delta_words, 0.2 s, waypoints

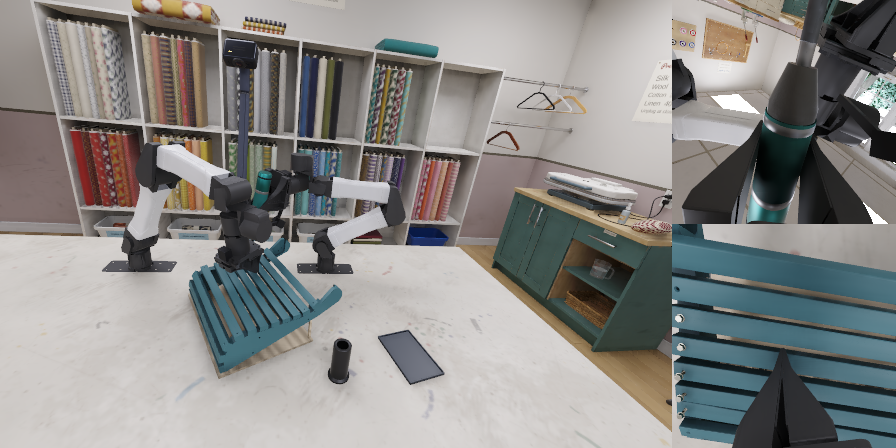R -174 450 728, 9 99 13, 82 0 -57, 0. L -193 298 809, -55 0 -84, 83 14 -54, 37. Camera 556, 4 37 93, 99 -11 0

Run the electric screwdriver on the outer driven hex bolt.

R right 0 tipaway 0 L left 6 down 8 tipright 2 close 10
